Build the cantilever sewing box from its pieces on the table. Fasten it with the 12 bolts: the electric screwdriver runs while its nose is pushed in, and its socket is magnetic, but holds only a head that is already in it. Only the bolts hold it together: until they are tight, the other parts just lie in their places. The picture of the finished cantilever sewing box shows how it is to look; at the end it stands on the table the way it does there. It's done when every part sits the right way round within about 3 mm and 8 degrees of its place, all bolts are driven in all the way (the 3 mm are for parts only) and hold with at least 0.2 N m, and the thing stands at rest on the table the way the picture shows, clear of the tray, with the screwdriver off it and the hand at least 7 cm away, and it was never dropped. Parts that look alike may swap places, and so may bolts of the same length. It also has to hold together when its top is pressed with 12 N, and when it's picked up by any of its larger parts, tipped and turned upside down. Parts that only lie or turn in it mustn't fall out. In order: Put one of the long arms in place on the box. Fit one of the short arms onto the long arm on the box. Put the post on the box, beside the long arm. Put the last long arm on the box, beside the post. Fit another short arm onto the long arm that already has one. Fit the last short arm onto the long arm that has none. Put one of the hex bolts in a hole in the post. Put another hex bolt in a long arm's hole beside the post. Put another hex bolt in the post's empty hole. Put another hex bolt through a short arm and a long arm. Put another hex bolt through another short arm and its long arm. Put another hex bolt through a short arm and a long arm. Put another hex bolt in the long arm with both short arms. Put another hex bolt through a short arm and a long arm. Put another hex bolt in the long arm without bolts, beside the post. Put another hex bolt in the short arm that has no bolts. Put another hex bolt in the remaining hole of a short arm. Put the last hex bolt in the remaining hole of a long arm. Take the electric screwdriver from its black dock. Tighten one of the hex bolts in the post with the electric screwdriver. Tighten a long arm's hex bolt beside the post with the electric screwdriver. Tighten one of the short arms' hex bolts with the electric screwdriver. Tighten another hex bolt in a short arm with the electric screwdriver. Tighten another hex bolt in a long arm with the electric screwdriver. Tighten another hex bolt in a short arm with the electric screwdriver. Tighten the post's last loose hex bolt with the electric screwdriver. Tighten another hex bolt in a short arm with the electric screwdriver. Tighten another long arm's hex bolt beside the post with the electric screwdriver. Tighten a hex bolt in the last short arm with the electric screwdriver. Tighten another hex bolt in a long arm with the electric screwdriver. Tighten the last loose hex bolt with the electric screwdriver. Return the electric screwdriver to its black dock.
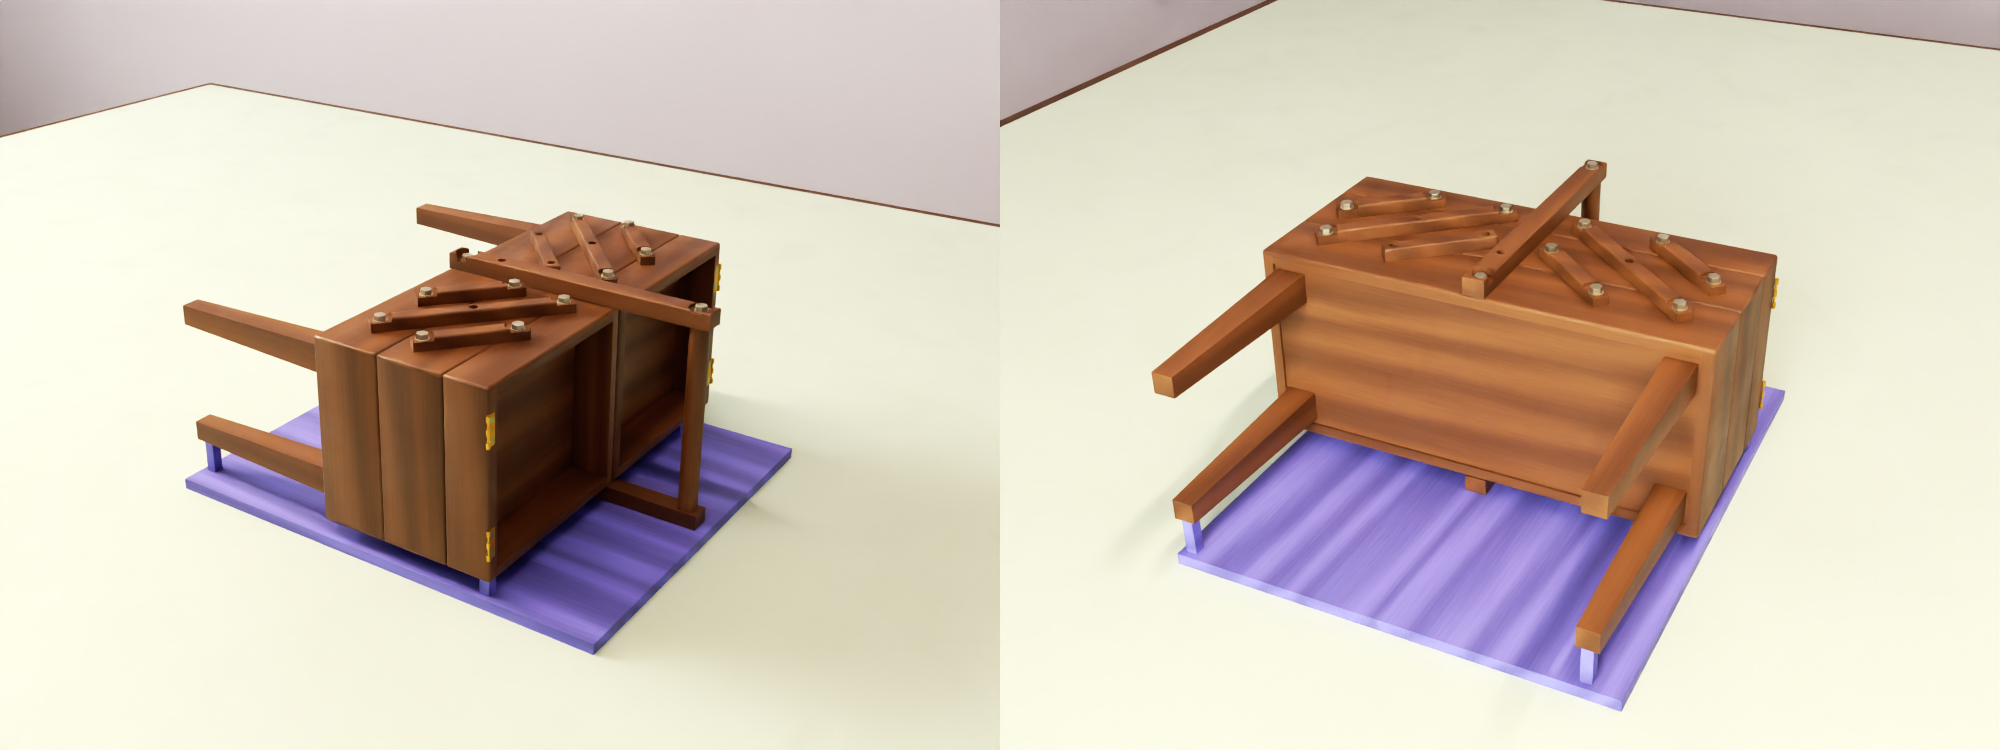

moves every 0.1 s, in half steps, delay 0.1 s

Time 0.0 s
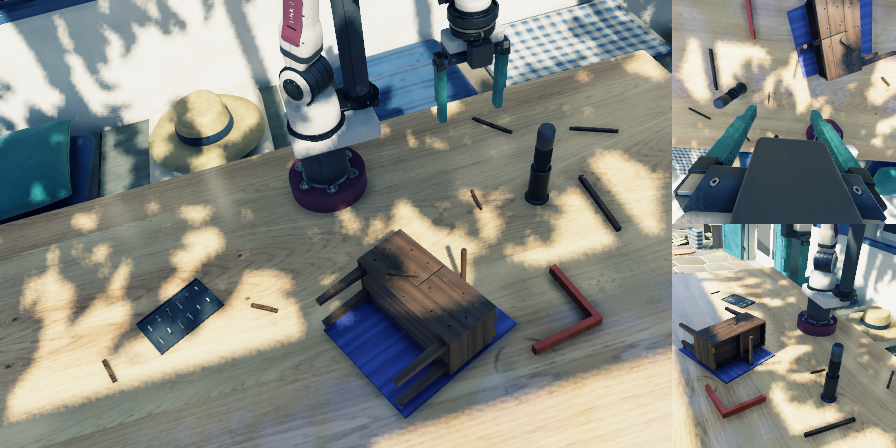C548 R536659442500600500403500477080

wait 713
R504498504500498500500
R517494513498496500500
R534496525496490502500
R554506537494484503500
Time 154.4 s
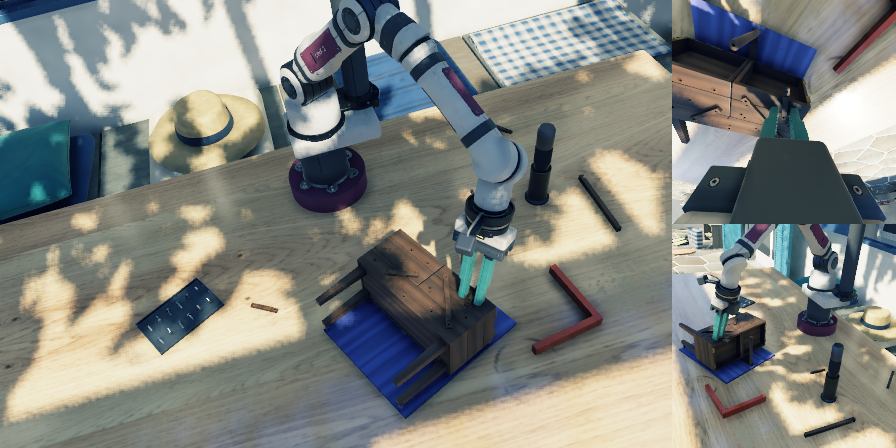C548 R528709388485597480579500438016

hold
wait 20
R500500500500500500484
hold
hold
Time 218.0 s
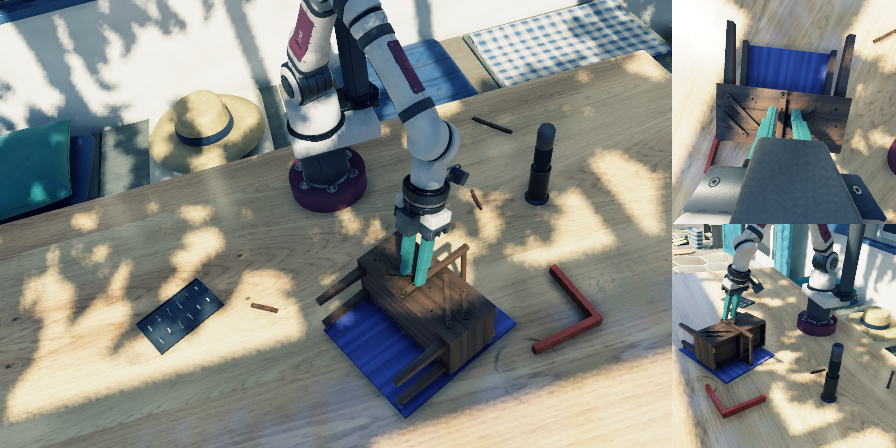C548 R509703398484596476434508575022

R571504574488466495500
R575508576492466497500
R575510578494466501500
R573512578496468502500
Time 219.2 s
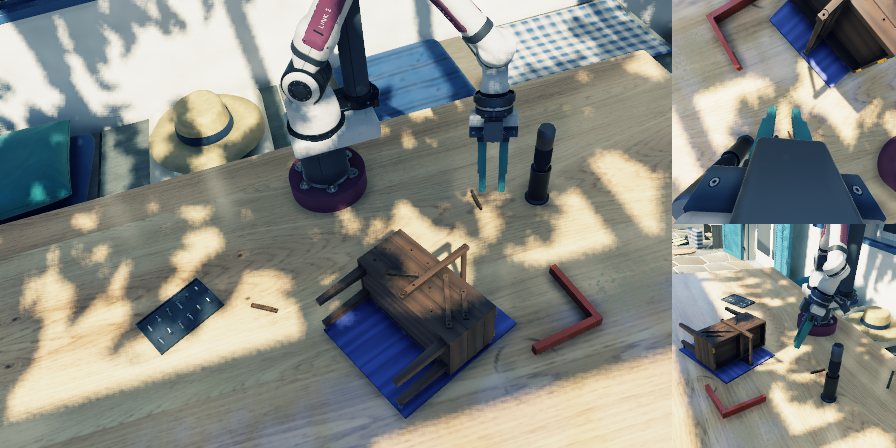C548 R550710450496594467401500514022

R547518594524468518500
R541520597528470520500
R537522599532470519500
R531522600536468519500
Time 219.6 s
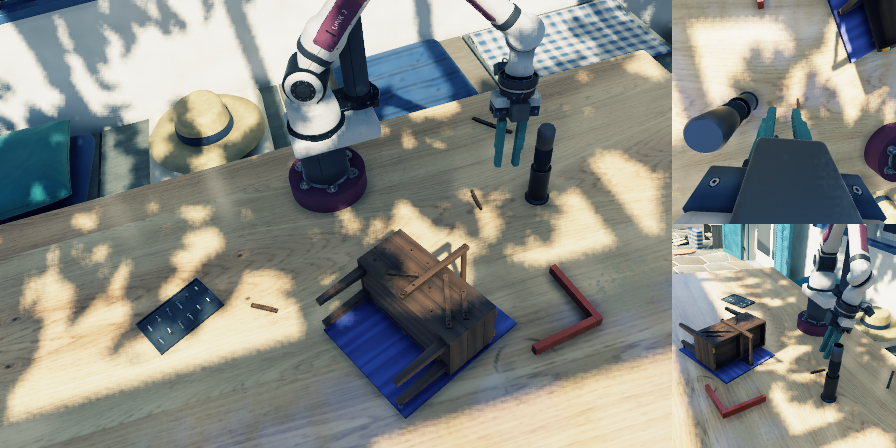C548 R558713467489597479401487494022

R527522598538468521500
R525524600542468520500
R523526602548466520500
R521530601552466521500
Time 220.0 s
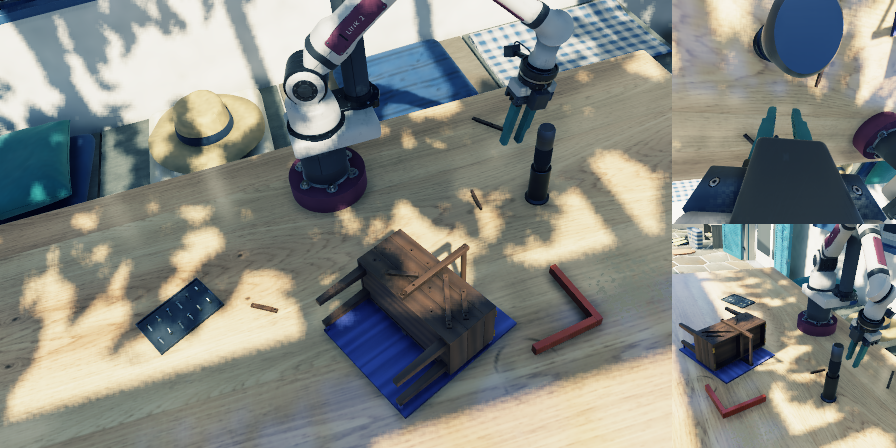C548 R564718488476597501409477467022

R519534599556466519500
R513538595560468519500
R508540586560470517500
R506544566553476511500
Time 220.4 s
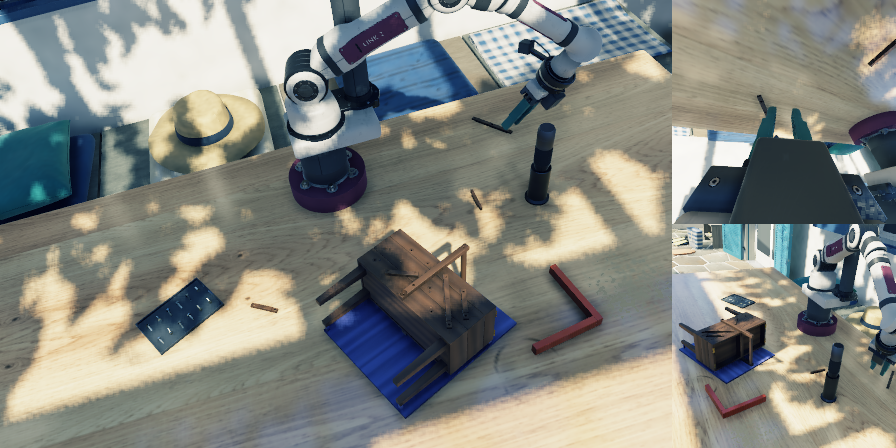C548 R568725512455584531426485434022

R506548544541482508500
R506544522524490504500
R505536508
R502528502504500500500
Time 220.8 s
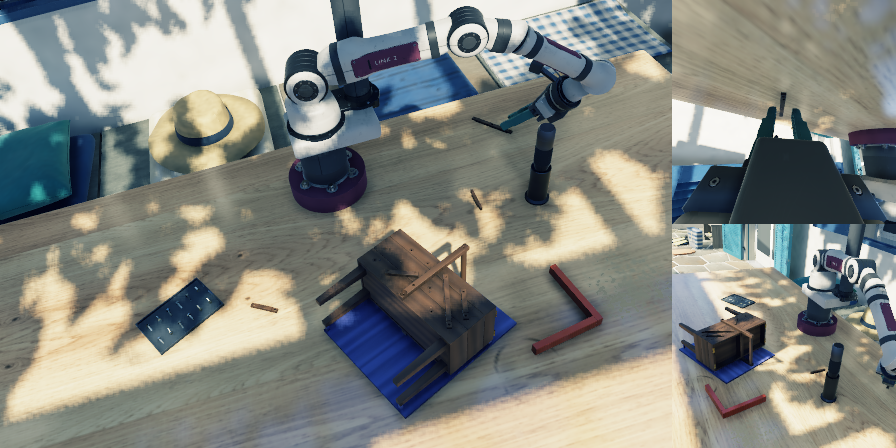C548 R568733520446572544435498424022

R500518500
R500508498
hold
hold
